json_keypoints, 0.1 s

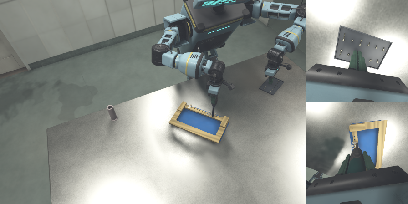R 566 -248 182, 1 0 -100, 73 -69 1, 36. L 470 225 16, 10 6 -99, 50 -86 0, 2. Base. Camera 1320 -745 1197, -65 14 -75, 33 93 -12
{"right": {"points": [564.0, -248.8, 302.0, 545.2, -229.0, 181.9, 585.9, -267.6, 182.2]}, "left": {"points": [458.0, 218.2, 135.2, 475.7, 215.9, 16.1, 464.8, 234.7, 16.1]}, "base": [0.0, 0.0, 0.000]}

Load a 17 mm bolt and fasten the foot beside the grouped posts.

{"right": {"points": [563.9, -248.4, 302.6, 558.5, -240.9, 182.6, 573.0, -254.6, 182.7]}, "left": {"points": [457.5, 218.5, 135.2, 474.8, 216.9, 16.1, 464.6, 234.6, 16.1]}, "base": [-0.1, -0.2, 0.000]}
